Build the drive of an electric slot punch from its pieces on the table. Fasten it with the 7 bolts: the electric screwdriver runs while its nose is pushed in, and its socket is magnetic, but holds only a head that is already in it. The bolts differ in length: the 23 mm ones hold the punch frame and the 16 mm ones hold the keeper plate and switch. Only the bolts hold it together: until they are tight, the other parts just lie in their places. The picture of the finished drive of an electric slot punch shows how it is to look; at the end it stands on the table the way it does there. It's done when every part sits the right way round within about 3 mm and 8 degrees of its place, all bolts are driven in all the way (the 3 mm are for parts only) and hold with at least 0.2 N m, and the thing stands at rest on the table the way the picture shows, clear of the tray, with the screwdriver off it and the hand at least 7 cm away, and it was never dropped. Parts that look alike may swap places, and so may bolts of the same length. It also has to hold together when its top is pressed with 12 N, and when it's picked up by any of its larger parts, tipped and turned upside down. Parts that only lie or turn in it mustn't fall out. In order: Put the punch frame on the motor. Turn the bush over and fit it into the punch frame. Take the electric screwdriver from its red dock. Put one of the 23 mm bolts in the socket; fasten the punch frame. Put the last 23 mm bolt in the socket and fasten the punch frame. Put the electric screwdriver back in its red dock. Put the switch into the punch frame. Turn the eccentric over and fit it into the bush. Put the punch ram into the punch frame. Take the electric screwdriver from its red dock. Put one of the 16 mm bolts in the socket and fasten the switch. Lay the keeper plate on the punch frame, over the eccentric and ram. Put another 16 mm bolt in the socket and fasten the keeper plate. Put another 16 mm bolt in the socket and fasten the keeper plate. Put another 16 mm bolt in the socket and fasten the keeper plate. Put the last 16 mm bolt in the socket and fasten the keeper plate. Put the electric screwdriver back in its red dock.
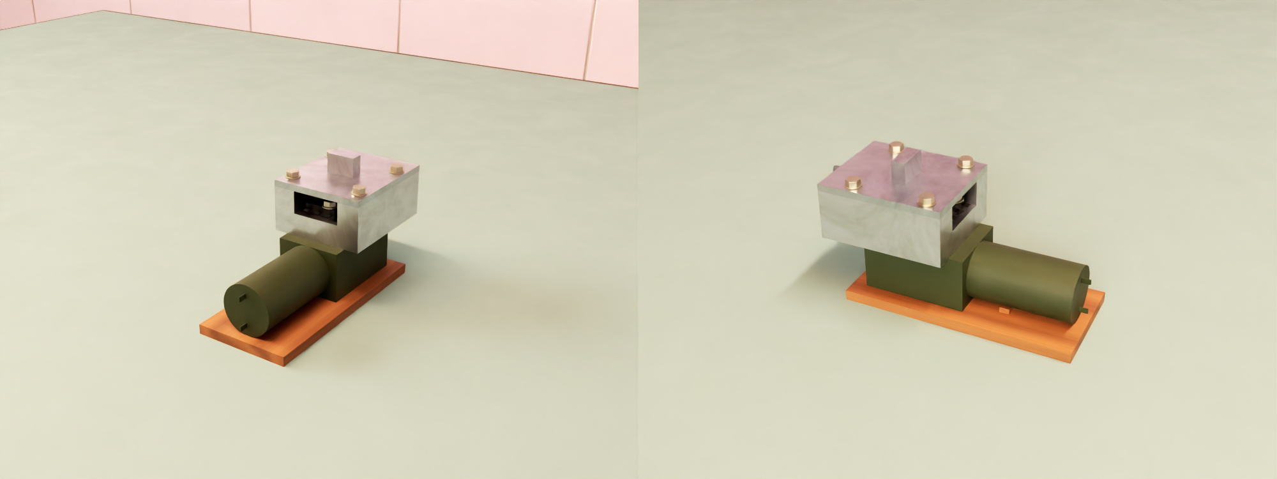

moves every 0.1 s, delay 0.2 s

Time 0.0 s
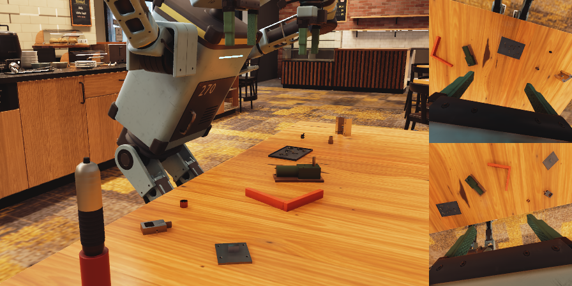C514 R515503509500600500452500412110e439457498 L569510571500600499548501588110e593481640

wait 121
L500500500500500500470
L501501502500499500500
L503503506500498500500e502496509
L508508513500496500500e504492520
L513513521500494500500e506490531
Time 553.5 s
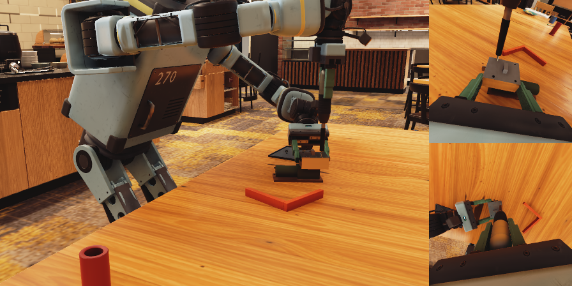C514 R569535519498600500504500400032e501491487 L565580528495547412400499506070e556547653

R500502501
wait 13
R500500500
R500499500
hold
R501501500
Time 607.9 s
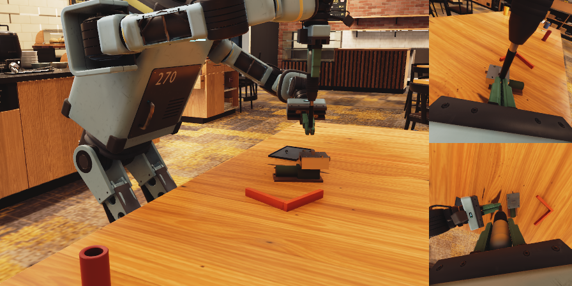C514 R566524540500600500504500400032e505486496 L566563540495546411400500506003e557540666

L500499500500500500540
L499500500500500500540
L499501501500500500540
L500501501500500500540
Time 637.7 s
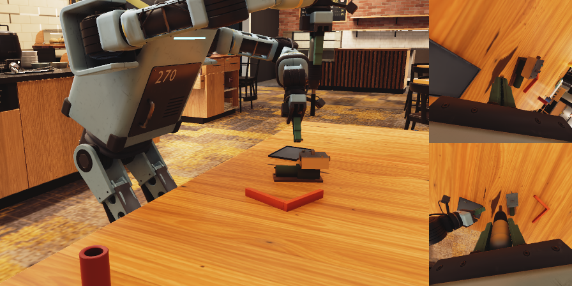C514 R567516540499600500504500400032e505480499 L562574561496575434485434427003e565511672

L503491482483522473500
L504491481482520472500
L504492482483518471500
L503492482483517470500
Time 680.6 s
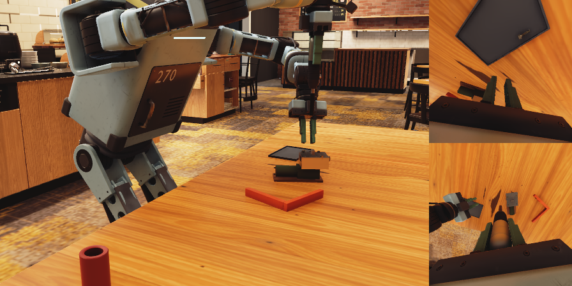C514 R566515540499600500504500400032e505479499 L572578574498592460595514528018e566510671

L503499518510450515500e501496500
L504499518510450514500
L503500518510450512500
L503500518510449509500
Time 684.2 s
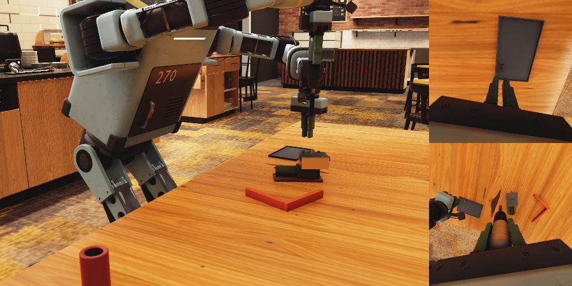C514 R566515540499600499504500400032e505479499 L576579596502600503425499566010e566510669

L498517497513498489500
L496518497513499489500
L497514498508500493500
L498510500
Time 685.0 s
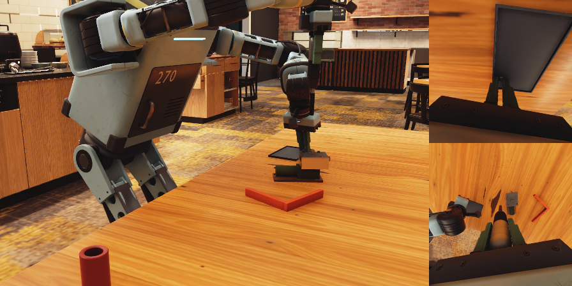C514 R566515540499600499504500400032e505479499 L574590595519595523423500564010e570515656

L500501500500500500490
hold
hold
hold
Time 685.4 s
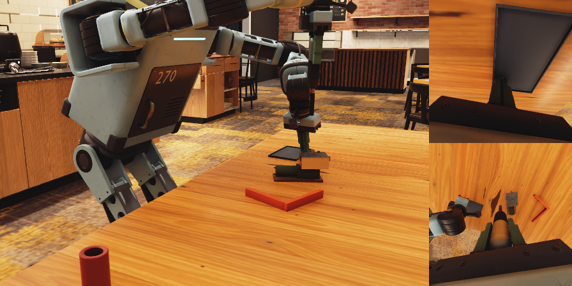C514 R566515540499600500504500400032e505479499 L574590595519595523423500564003e570515656

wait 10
L500500500
L500498500
L500493500
L500486499
L500482498499504501500
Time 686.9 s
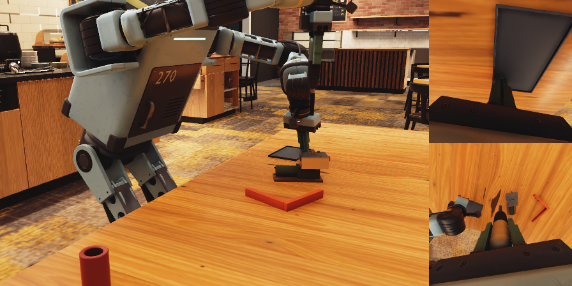C514 R566515540499600500504500400032e505479499 L574589595519595523423500564003e570514656

L499483495499515504500e501487503
L498487491499528507500
L498492487498539508500
L497495484497546508500e500492505
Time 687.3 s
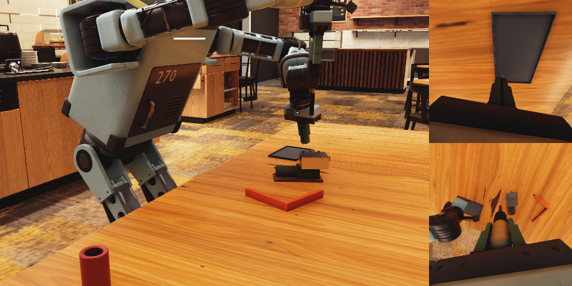C514 R566515540499600499504500400032e505479499 L574582593518596519434498575003e570511657

L498495482496550507500
L498495482496552504500
L497495483495552502500e499493506
L497495483495552500500
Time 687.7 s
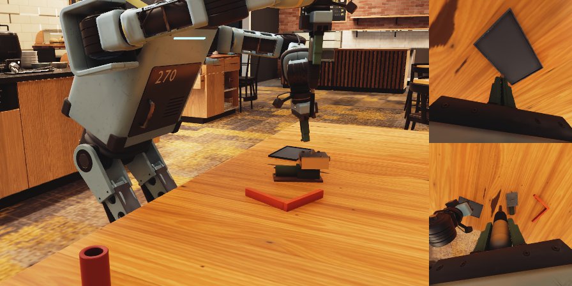C514 R566515540499600500504500400032e505479499 L573579585515599500510498599003e570507660

L498495483495551497500
L499494483494551494500e499495506
L498494483494551492500
L497494483493551490500
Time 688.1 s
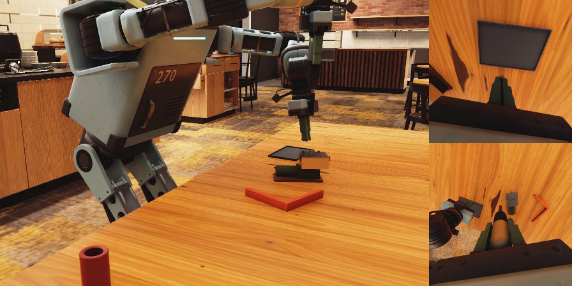C514 R566515540499600500504500400032e505479499 L572577577511598481578503563003e570504662

L497494483493550488500e499496505
L497495484493549485500
L497494483492549483500
L496494483491548481500e499496502
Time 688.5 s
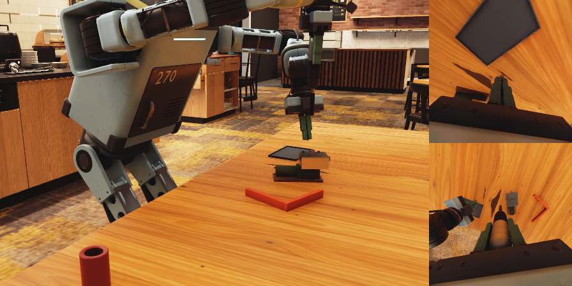C514 R566515540499600500504500400032e505479499 L571575570508594466600492501003e569503663

L497495483491546479500
L498494483491546476500
L498495483490545474500
L498494483490543472500e501496499
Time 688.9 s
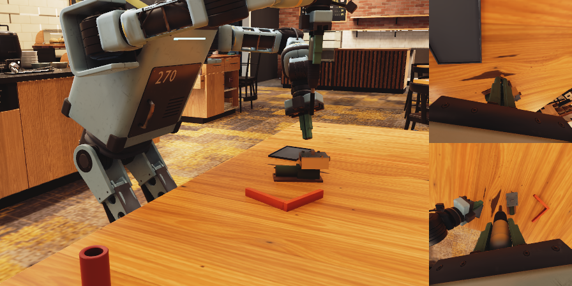C514 R566515540499600500504500400032e505479499 L569572562503585447562457434003e569502664

L498494483489541470500
L498493482489540469500
L498493483489539467500
L497492484488537465500e502491492
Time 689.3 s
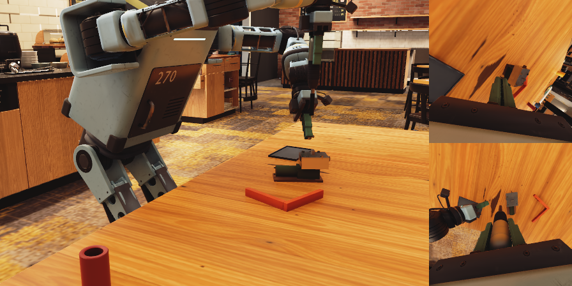C514 R566515540499600500504500400032e505479499 L568570555501575434499434425003e569501664

L497492484488535464500
L498492484488533462500
L497494485487531461500
L498493486487527462500
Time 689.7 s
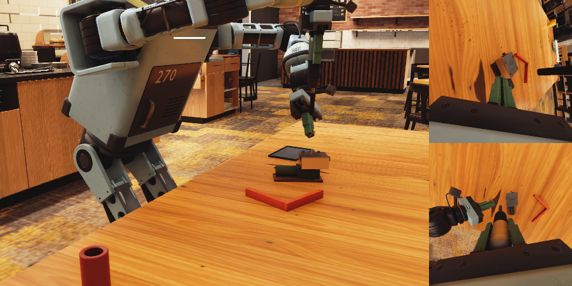C514 R566515540499600499504500400032e505479499 L567566547497562422429444458003e570497660

L498493488489522467500
L498495490491517474500
L499497493494510483500
L500498497497504491500
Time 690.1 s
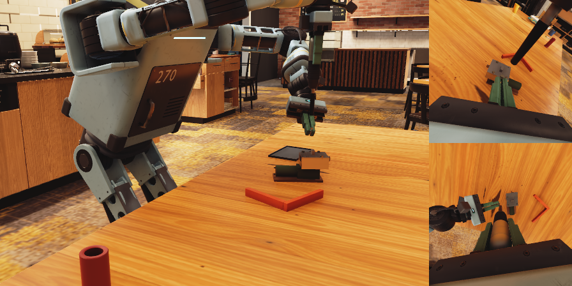C514 R566515540499600499504500400032e505479499 L566563541495548412400492502003e571503659

hold
hold
L500500500500500500500
hold
hold
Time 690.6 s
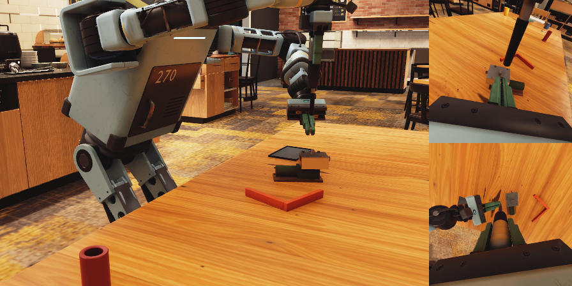C514 R566515540499600500504500400032e505479499 L566563540495545411400500506003e570505659

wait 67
R500501500
R500503500
R499506500
R498510500
R499513499
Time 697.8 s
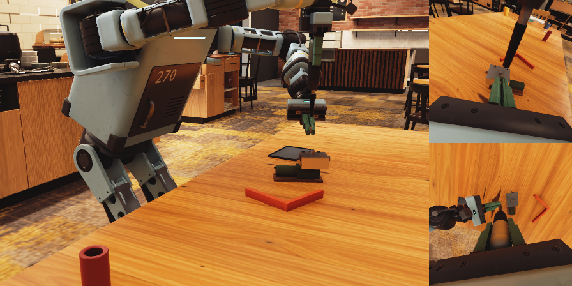C514 R566517540499600500504500400032e505480499 L566563540495545411400500505003e570505659

R501513499500499500500
R501510500500495500500
R501507501500490500500 L500499500
R500503500500484500500
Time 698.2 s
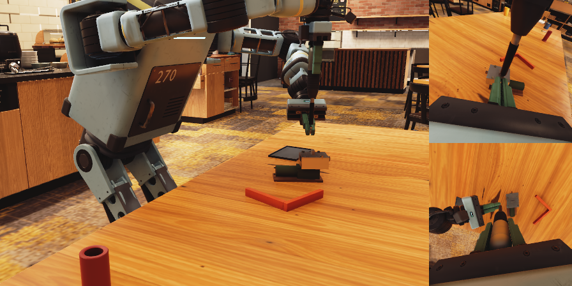C514 R566522540499600500505500400032e505483497 L566563540495546411400500505003e570505659

R499501500500478500500e499499499
R498500500500473500500
R498500500500469500500
R499501499500467500500
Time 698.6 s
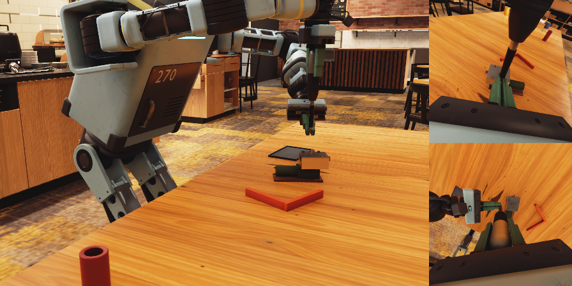C514 R566523540499600499538500408032e505483497 L566563540495546411400500505003e570505659

R500501499500467500500
R500501500500469501500
R500501502499471500500e501498502
R500500502500475500500
